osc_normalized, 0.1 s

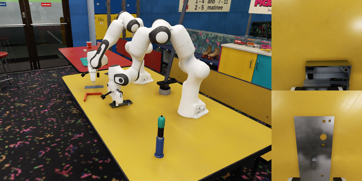R 491 -412 51, 0 0 -100, -35 -94 0, 44. L 478 45 34, 0 0 -100, -2 -100 0, 36. Camera 1015 1326 711, -45 -81 -39, -88 48 1

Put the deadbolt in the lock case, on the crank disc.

[0.000, 0.000, 0.000, 0.000, 0.000, 0.000, -0.10, 0.000, 0.000, 0.000, 0.000, 0.000, 0.000, 0.34]
